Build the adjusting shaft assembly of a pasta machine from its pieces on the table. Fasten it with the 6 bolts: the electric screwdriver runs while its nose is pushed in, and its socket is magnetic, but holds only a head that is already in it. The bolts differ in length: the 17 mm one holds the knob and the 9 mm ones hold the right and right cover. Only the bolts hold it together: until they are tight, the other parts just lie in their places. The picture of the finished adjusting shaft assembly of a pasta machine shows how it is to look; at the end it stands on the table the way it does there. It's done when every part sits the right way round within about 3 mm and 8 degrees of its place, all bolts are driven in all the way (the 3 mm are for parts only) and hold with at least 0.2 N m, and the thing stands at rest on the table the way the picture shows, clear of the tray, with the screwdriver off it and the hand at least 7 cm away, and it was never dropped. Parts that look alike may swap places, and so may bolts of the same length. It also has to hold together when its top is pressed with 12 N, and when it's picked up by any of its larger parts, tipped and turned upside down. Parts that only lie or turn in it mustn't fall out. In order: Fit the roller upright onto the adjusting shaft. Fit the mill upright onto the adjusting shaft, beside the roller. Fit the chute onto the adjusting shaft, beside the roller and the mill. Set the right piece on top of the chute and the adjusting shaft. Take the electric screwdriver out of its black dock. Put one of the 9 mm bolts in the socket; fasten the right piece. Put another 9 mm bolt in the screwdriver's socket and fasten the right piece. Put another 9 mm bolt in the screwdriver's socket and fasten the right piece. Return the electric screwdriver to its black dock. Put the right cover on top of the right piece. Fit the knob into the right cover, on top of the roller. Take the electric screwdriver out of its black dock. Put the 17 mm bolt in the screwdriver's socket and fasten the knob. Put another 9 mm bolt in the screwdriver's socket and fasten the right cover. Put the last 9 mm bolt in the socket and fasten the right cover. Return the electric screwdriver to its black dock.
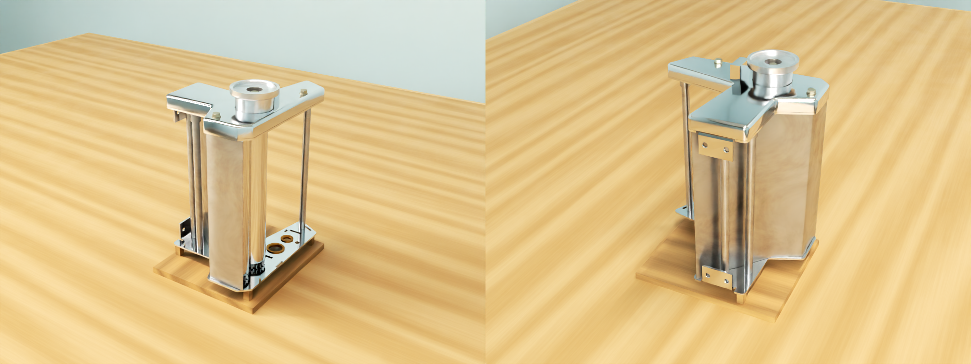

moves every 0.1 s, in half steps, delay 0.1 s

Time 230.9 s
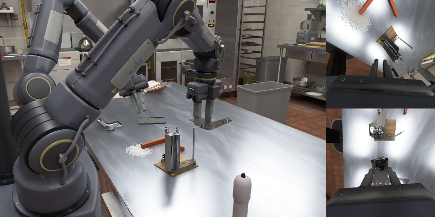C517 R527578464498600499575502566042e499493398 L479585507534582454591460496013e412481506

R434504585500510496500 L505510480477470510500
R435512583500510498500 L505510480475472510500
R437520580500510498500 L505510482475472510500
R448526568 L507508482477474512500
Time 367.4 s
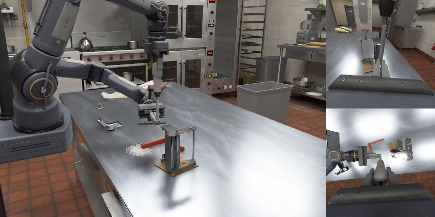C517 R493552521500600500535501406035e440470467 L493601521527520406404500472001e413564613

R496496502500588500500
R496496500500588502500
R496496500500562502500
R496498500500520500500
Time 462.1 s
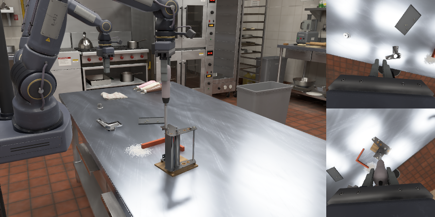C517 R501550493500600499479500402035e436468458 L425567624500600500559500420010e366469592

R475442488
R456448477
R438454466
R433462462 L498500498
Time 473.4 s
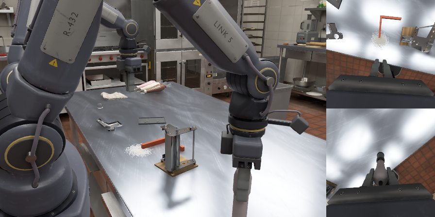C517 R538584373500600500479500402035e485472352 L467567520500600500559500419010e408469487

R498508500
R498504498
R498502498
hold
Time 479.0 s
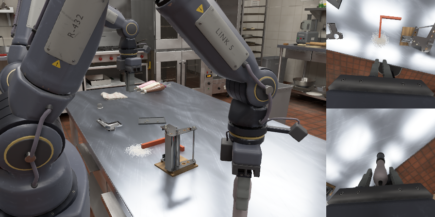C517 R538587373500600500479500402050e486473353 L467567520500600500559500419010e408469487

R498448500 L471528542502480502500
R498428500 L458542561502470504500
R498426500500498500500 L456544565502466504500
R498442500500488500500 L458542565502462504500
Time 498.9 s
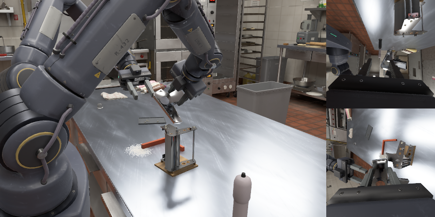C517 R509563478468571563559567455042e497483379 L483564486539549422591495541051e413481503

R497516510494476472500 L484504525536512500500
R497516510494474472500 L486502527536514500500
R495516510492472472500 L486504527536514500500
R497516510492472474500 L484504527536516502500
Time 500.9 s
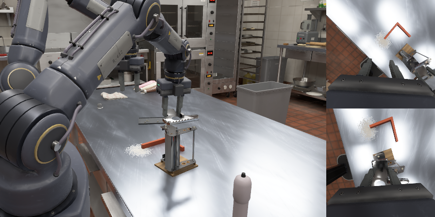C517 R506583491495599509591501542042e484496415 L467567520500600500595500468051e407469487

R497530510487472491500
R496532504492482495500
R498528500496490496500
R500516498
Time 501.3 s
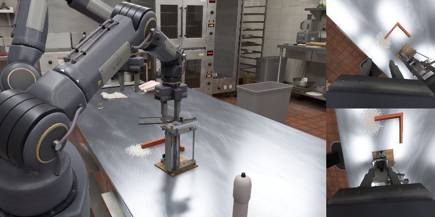C517 R506590493499600500581501558042e482505423 L466567520500600500595500468051e407469487

hold
hold
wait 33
R498500496
R498506494
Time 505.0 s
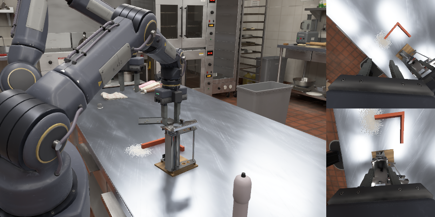C517 R506591493499600500581501558042e482505423 L466567520500600500595500468051e407469487

R496510494
R498510494
R500508496
R500506496
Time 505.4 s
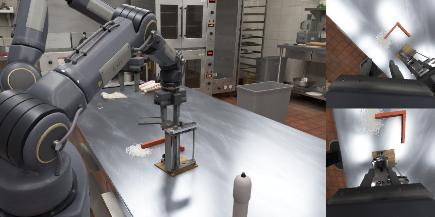C517 R505593493499600500581501558042e482505423 L466567520500600500595500468051e407469487

hold
R498500498
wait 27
R500500498
hold
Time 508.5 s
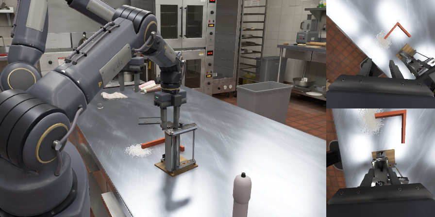C517 R506594493499600500581501558042e482506424 L466567520500600500595500468051e407469487

R500502498
hold
hold
hold
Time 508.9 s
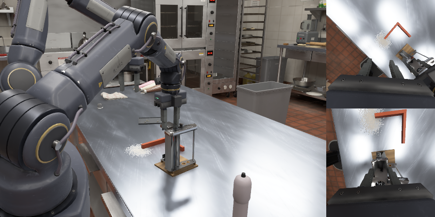C517 R506594493499600500581501558042e482506424 L467567520500600500595500468051e407469487

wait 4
R500500498
hold
hold
R498500496
hold
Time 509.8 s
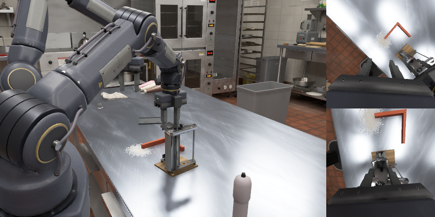C517 R506595493499600500581501558042e482507424 L467567520500600500595500468051e407469487

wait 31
R500500498500500500514
R500498498500500500511
hold
hold
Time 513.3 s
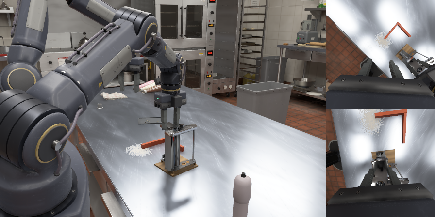C517 R506595493499600500581501558042e482507424 L466567520500600500595500468051e407469487

hold
hold
hold
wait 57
R500484496
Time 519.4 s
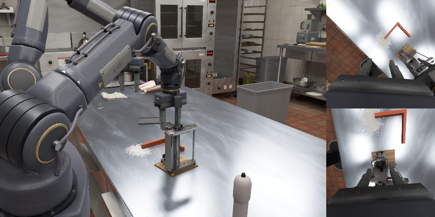C517 R506595493499600500581501558053e482507424 L466567520500600500595500468051e407469487

R499464492500502500500
R505456478
R509462457500504500500
R519470433500508500500
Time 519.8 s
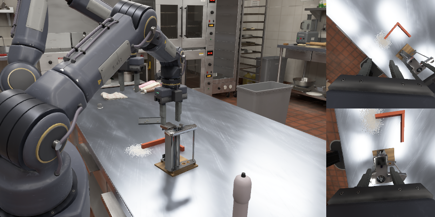C517 R506589491499600500582501557053e482503422 L466567520500600500595500468051e407469487

R524474414500512500500
R527476400500514500500
R529480394500516500500
R529482394500516500500
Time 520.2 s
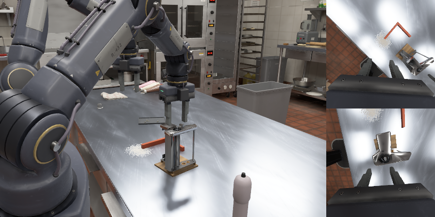C517 R511584473499600500587500550053e484491410 L467567520500600500595500468051e407469487

R531482396500516500500
R531480396498518500500
R531480394498520500500
R529480396500520500500
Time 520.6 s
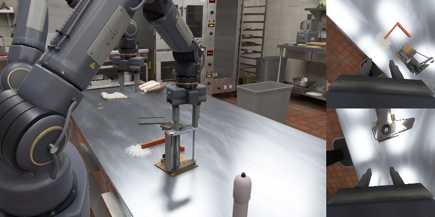C517 R518580449500600500593500537053e486479391 L467567520500600500595500468051e407469487

R529480394500520500500
R529482396500518500500
R531482396498518500500
R531482394498520500500
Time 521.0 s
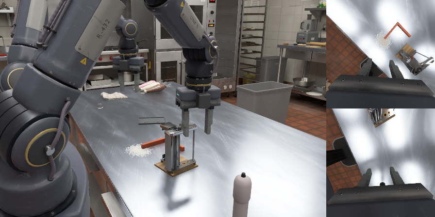C517 R523576431500600501597500526053e485474379 L467567520500600500595500468051e407469487

R527482396500520500500
R527482394500520500500
R527482394500518500500
R529484396500518500500
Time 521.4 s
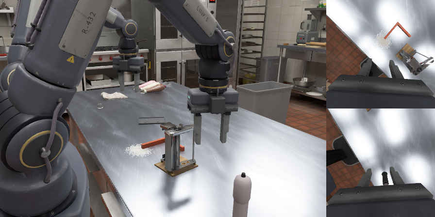C517 R529573409500600500599500512053e483470366 L467567520500600500595500468051e407469487

R529486398500516500500
R529484398498516500500
R529482396498514500500
R527482402500512500500
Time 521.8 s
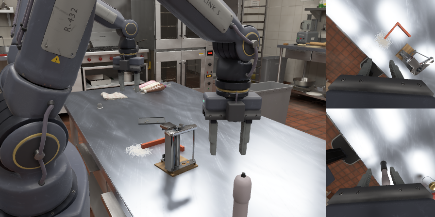C517 R536569385500600500600500499053e478468353 L467567520500600500595500468051e407469487

R524484412500510500500
R516488439500508500500
R506494472
hold
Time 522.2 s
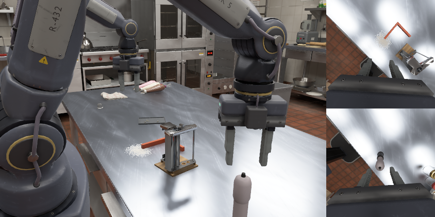C517 R539567373499600501600501494053e477468348 L467567520500600500595500468051e407469487

hold
hold
hold
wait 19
B500503500
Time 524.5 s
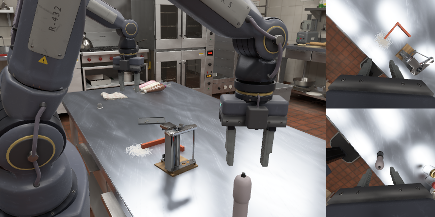C517 R539567373499600501600501494053e477468348 L467567520500600500595500468051e407469487

B500511500
B500521500
B500530500
B500538500
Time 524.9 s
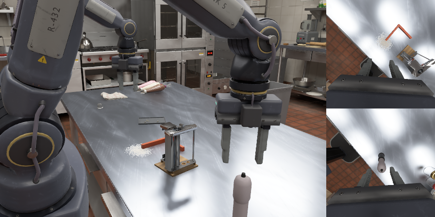C517 R536567379499600501600501494053e474468355 L463567526500600500595500468051e404469494

B500546500
B501554500
B501560500
B500566500
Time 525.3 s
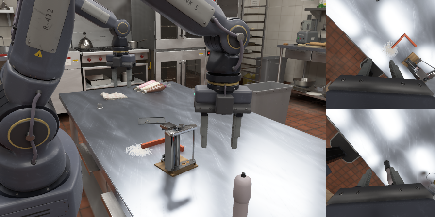C517 R528567395499600501600501494053e467468368 L456567542500600500595500468051e397469507

B500569500
B500572500
B501574500
B501575500
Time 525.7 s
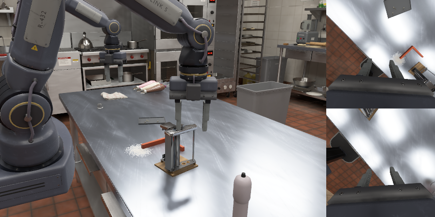C517 R514567424499600501600501494053e451468400 L441567572500600500595500468051e381469539

B501573500
B500571500
B500567500
B500563500
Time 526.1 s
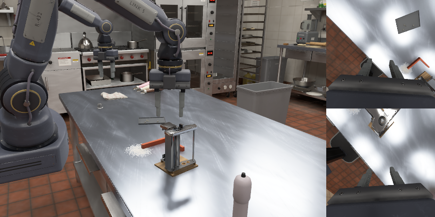C517 R502567448499600500600501494053e442468420 L430567595500600500595500468051e372469559

B500557500
B500549500
B501541500
B501533500
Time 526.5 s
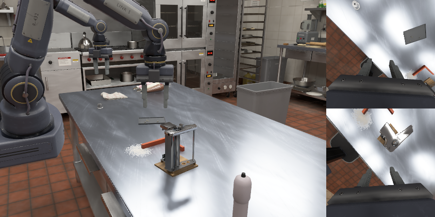C517 R492567468500600500600500494053e431468441 L420567615500600500595500468051e361469581

B500525500
B500515500
hold
hold
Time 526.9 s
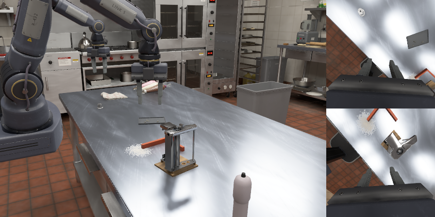C517 R488567476500600500600500494053e426468451 L416567624500600500595500468051e356469590

hold
hold
hold
hold
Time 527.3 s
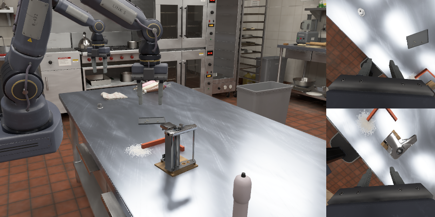C517 R489567476499600501600501494053e426468451 L416567623500600500595500468051e356469590

hold
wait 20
L496502502500498500503
L491520521500492500500
L485540545500484500500
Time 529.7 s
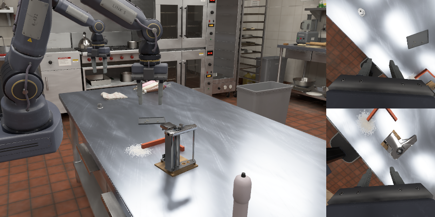C517 R489567476499600501600501494053e426468451 L416568624500600500595500469051e356469591

L478558564500474500500
L473566574500466500503
L473566576500462500494
L477562570502462500500
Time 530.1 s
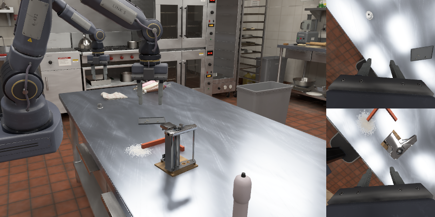C517 R489567476499600501600501494053e426468451 L412580637500600499599500489054e362473597

L478560566502460500500
L478558564502460500504
L476556564500460498500
L478556562500462498500
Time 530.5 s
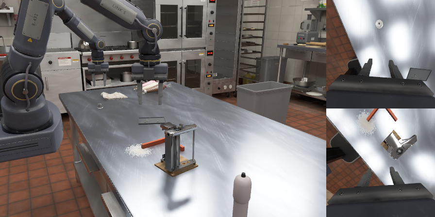C517 R489567476499600501600501494053e426468451 L407594652500600499598500520048e370483607

L478558564502462500500
L480558563502462500500
L479562568502462500500
L477566570500462500500
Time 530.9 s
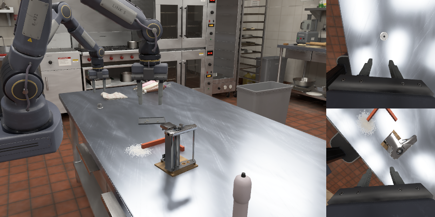C517 R489567476499600501600501494053e426468451 L404605664500600500590500543048e374492613

L479568568500466500500
L480566559502472500500
L487562541502480500500
L493552520502490498500
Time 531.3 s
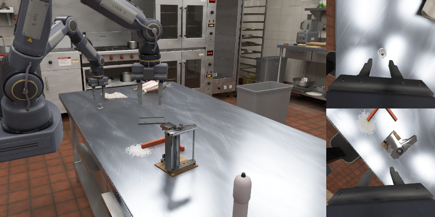C517 R489567476499600501600501494053e426468451 L400619678499600500578501562048e377507623

L498530506502496498500
L500510500
L500498498
hold
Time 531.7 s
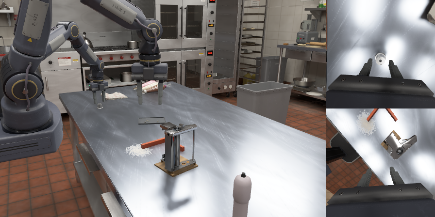C517 R489567476499600501600501494053e426468451 L400625679500600500576500565048e377513625

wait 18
L500500498
L500510498
L498520498
L498524498
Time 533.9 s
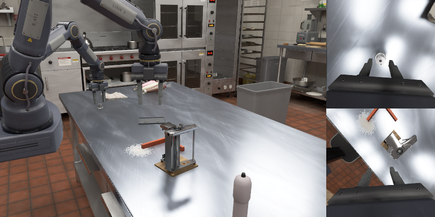C517 R489567476499600501600501494053e426468451 L400625679500600500576500565048e378514626

L498516498
L500508498500500502500
hold
L500498498500500500500
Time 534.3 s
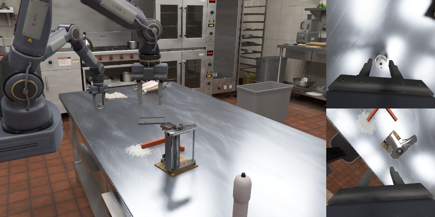C517 R489567476499600501600501494053e426468451 L399630679499600500576500565048e379517626

L498498498500500500460
L498498498500500500460
L500498498500500500460
hold
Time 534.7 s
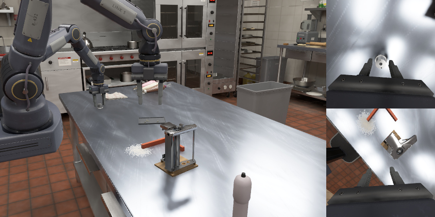C517 R489567476499600501600501494053e426468451 L399630679499600500576501565041e378517626

L498498498500500500466
hold
hold
hold
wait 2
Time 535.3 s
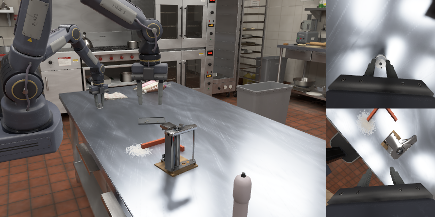C517 R489567476499600501600501494053e426468451 L399630679499600500576501565029e378517626

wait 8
R496492502502504502503 L500492498
R491474513508514505500 L500470498
R486456525515524509500 L503452492498498498500
R482450531519530511500 L508448475496496496500
R480454535519532513500 L517454455492492495500
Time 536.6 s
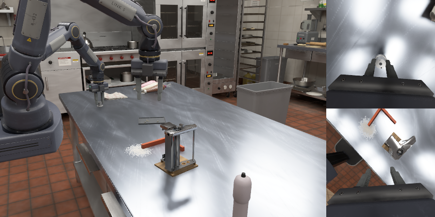C517 R487563479496600506599504485056e424467450 L400625679500600499576501565029e378513625

R478466538517532515500 L527460432485490493500
R477474542517532517500 L536464413482486493500
R477480542517532517500 L540468403479484491500
R477484542517532519500 L541470399477482492500
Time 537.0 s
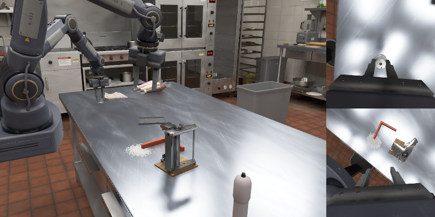C517 R483555487490598520592517464056e422467449 L405617666504599491571503570029e377504621

R477488542515530519500 L539472399473482492500e489470485
R477490542515530519500 L539472397471482492500
R477492540515528521500 L539470399471482492500
R479492540516530523500 L541468395469480492500
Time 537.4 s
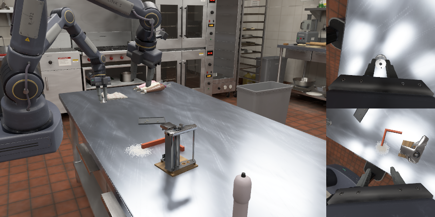C517 R479553496483593533579533448056e422467449 L413611646512596475562513577029e375497617

R479494540514528525500 L541468395470480494500
R478496538512528523500 L541470399470482494500
R478496536512528525500 L541470399468482494500
R478496536514526525500 L538470403466482496500
